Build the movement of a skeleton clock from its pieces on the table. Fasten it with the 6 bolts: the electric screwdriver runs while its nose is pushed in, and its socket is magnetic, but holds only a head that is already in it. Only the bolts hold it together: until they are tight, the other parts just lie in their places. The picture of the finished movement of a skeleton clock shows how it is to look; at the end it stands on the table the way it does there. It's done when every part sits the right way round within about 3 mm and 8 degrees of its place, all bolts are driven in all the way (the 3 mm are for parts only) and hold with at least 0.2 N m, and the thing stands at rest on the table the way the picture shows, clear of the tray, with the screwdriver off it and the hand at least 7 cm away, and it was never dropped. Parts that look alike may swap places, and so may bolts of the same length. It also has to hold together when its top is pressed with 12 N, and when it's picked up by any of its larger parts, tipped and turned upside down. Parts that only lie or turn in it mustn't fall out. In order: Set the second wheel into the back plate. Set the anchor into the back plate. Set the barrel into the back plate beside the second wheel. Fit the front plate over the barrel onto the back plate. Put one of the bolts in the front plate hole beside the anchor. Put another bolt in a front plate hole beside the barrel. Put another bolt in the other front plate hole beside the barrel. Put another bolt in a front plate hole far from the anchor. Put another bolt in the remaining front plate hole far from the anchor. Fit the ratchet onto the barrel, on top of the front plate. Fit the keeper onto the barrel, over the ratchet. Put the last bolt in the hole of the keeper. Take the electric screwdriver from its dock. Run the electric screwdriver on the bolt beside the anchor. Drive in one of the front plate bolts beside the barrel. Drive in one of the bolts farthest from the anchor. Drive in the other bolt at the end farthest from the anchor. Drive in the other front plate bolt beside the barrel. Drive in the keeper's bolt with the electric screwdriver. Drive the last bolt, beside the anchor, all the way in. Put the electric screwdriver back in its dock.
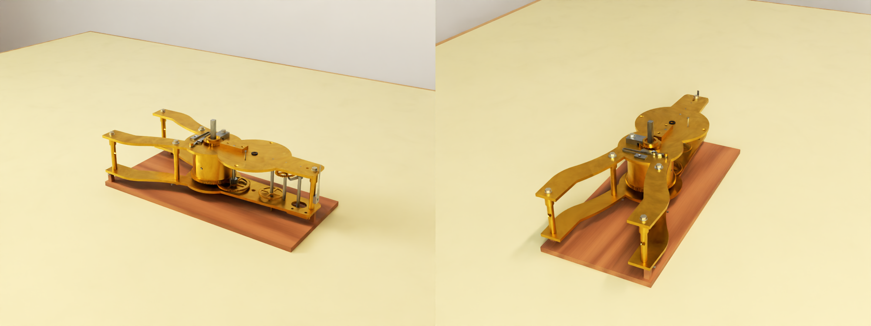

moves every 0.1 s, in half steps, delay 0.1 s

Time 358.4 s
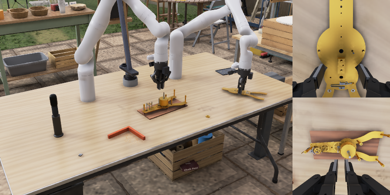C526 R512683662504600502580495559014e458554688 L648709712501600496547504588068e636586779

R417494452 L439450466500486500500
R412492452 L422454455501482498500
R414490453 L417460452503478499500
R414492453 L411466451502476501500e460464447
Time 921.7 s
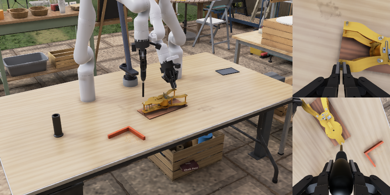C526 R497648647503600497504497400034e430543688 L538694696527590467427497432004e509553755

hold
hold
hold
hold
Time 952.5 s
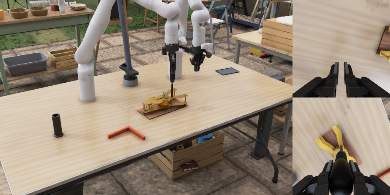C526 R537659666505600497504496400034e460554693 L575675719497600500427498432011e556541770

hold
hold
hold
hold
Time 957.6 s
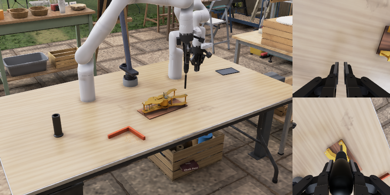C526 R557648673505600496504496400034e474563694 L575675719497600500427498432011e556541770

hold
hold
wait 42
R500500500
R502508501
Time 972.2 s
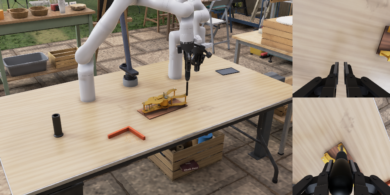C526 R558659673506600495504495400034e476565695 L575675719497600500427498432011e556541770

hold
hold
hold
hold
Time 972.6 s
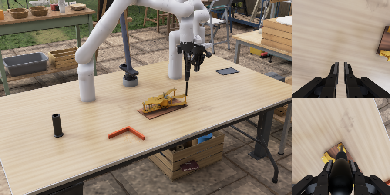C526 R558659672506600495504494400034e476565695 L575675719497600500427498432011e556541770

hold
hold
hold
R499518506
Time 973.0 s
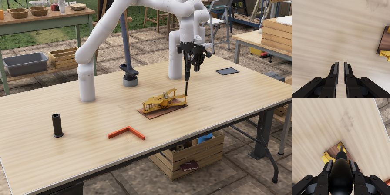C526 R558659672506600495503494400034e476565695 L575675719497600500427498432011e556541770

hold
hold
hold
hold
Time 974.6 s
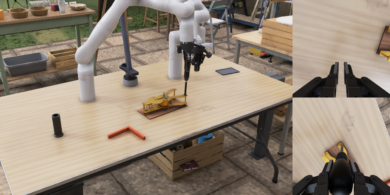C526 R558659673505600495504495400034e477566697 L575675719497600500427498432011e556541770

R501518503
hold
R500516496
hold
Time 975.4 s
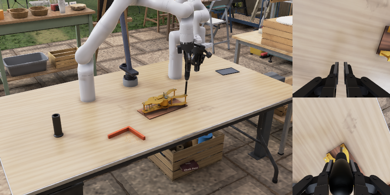C526 R559659674507600498504498400034e476565696 L575675719497600500427498432011e556541770

hold
hold
hold
hold
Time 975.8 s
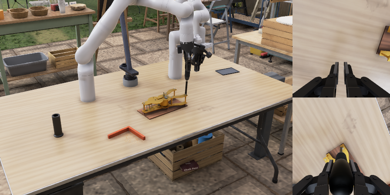C526 R559659674508600497504497400034e475565696 L575675719497600500427498432011e556541770

hold
R490520497
R490522497
hold
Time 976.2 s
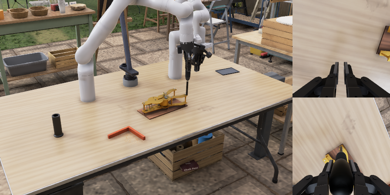C526 R559659673509600496504496400034e475564697 L575675719497600500427498432011e556541770

hold
hold
R496522507
hold
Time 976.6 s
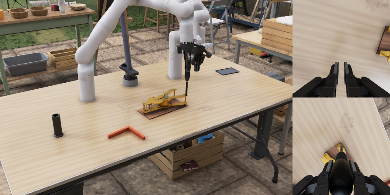C526 R558659672506600494504494400034e476566697 L575675719497600500427498432011e556541770

R499520506
hold
hold
hold
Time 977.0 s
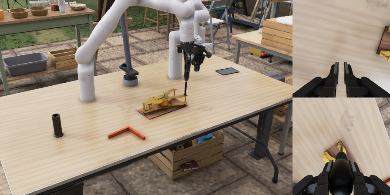C526 R558659673505600495504494400034e477566697 L575675719497600500427498432011e556541770

hold
R498518495
hold
hold
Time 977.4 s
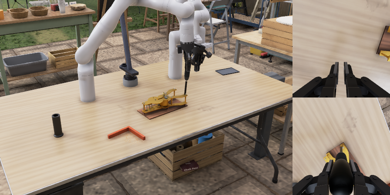C526 R559659674507600498504498400034e476565696 L575675719497600500427498432011e556541770

hold
hold
R495518493
hold
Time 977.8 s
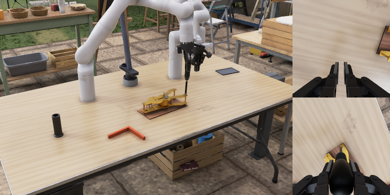C526 R559659674508600498504497400034e476565696 L575675719497600500427498432011e556541770

R496520495
hold
hold
hold
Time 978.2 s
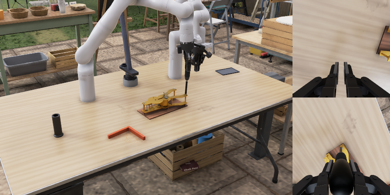C526 R559659674508600498504497400034e476565696 L575675719497600500427498432011e556541770

hold
hold
hold
R491522495
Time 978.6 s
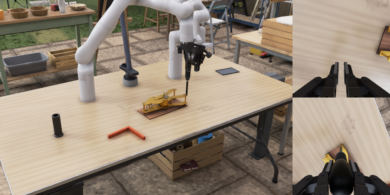C526 R559659674508600496504496400034e476565697 L575675719497600500427498432011e556541770

hold
hold
hold
hold
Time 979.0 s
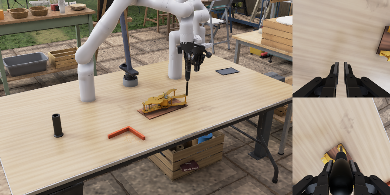C526 R559659672507600495503494400034e476565697 L575675719497600500427498432011e556541770

hold
hold
R496520507
hold
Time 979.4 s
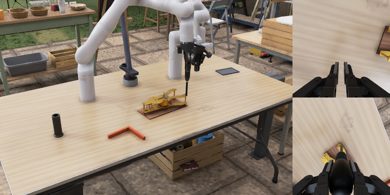C526 R558659672506600495504494400034e476565697 L575675719497600500427498432011e556541770

hold
hold
hold
hold
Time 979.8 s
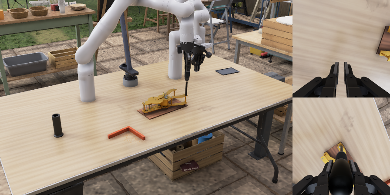C526 R558659672506600495504494400034e476566697 L575675719497600500427498432011e556541770

hold
hold
hold
hold
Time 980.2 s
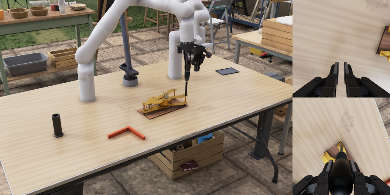C526 R558659672505600495504495400034e477566697 L575675719497600500427498432011e556541770

hold
hold
R502518505
hold
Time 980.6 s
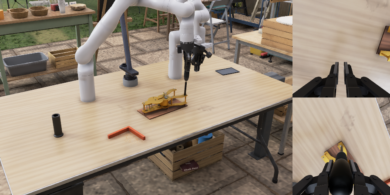C526 R558659673504600496504495400034e477566697 L575675719497600500427498432011e556541770

hold
R499518493
hold
hold
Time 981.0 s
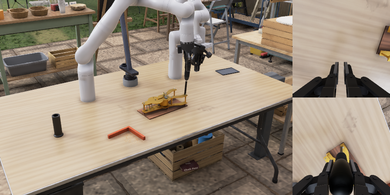C526 R559659674507600498504498400034e476565696 L575675719497600500427498432011e556541770

hold
R492520494
hold
hold
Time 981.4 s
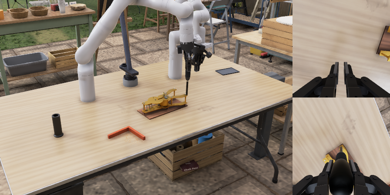C526 R559659673509600497504497400034e475565696 L575675719497600500427498432011e556541770

hold
R493522505
hold
hold
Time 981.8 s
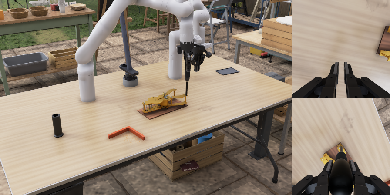C526 R558659672507600494504494400034e476565697 L575675719497600500427498432011e556541770

hold
hold
R497516505
R498510504
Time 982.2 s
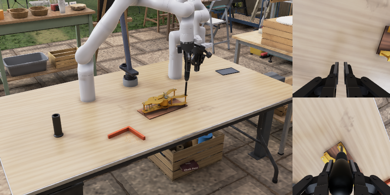C526 R558660673505600494504494400034e477566697 L575675719497600500427498432011e556541770

R501500503
R501486498
R500470496
R501458498
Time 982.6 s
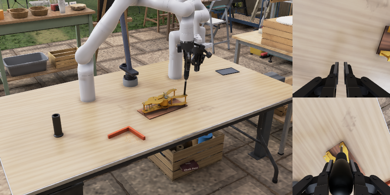C526 R558658673505600497504496400034e476565696 L575675719497600500427498432011e556541770

R503452499
R500468500
R500482500
R502488501
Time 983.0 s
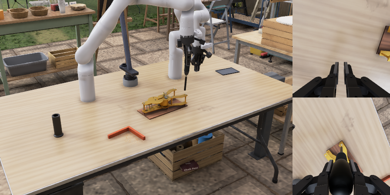C526 R558650673505600496504496400034e475565696 L575675719497600500427498432011e556541770

hold
hold
hold
hold
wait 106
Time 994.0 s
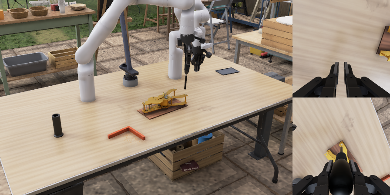C526 R558649673505600496504496400034e475565696 L575675719497600500427498432011e556541770

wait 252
R500500500501500498500
R500504500
R499508497500500496500
R501512498500500496500
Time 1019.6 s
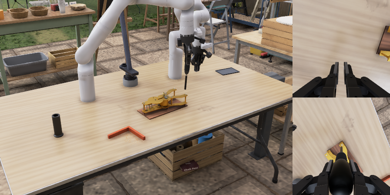C526 R558650673506600497504496400034e474564696 L575675719497600500427498432011e556541770

R501512498500500496500
R500514500500500496500
R499512497
R500510500
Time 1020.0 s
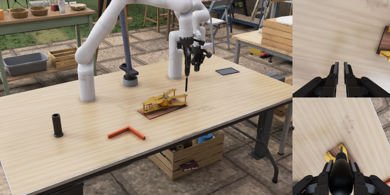C526 R558653673509600497503496400034e473563696 L575675719497600500427498432011e556541770

R500508500
R500508500
R498504499
R498502499
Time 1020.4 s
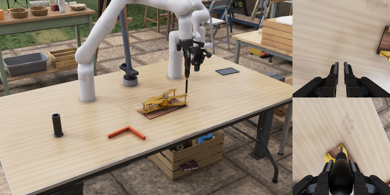C526 R558655673510599497504496400034e473563696 L575675719497600500427498432011e556541770

hold
R500500500
hold
hold
hold
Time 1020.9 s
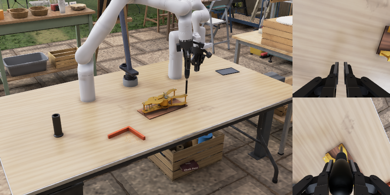C526 R558656673510599497503496400034e473563696 L575675719497600500427498432011e556541770

hold
hold
hold
hold
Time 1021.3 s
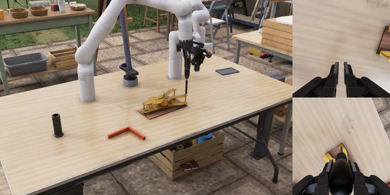C526 R558656673510599497503496400034e473563696 L575675719497600500427498432011e556541770

hold
hold
hold
hold
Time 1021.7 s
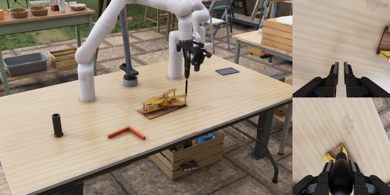C526 R558656673510599497503496400034e473563696 L575675719497600500427498432011e556541770

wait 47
R497498501
hold
hold
hold
R501498498
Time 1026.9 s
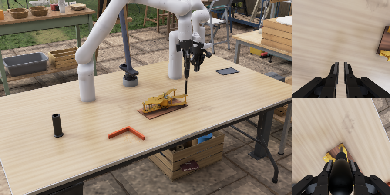C526 R558656673510599497504496400034e473562696 L575675719497600500427498432011e556541770

hold
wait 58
R500500500
hold
R500502500
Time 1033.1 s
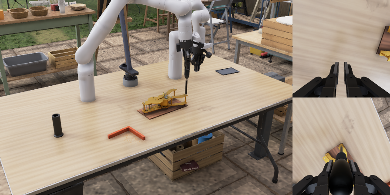C526 R558656673510599497503496400034e473563696 L575675719497600500427498432011e556541770

hold
hold
hold
R500498500
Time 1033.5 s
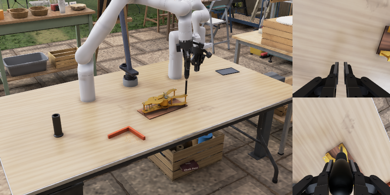C526 R558657673509600497504497400034e473563696 L575675719497600500427498432011e556541770

hold
hold
hold
hold
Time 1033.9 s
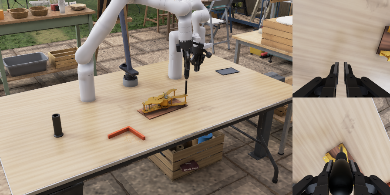C526 R558657673510599497503497400034e473563696 L575675719497600500427498432011e556541770

hold
hold
hold
hold
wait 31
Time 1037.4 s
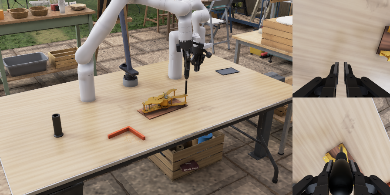C526 R558657673510599497503497400034e473563696 L575675719497600500427498432011e556541770

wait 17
R500500500
R500504500
R500508500
R500510500
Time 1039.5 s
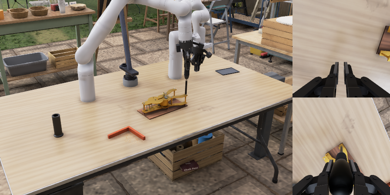C526 R558657673510599497503497400034e473563696 L575675719497600500427498432011e556541770

R500512500
R500512500
R500512500
R500514500
